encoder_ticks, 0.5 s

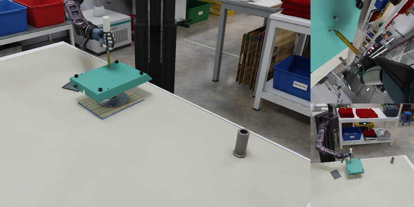R joints 41 56 -61 84 -14 31 -21, 579 -186 258, 95 31 -8, -32 94 -14, 0, tips 30 54 86, 17 30 58, 5 29 58, -7 26 55, -18 25 53. Torso joints 772. Base. Camera 1779 8 705, -86 0 -51, -1 100 1
2513,2688,1351,3002,1884,2400,1812,0,30,54,86,17,30,58,5,29,58,-7,26,55,-18,25,53,772,0,0,2048

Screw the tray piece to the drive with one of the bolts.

2513,2689,1352,3003,1885,2400,1812,0,29,56,85,19,37,47,4,39,48,-9,37,44,-18,35,37,772,0,0,2048
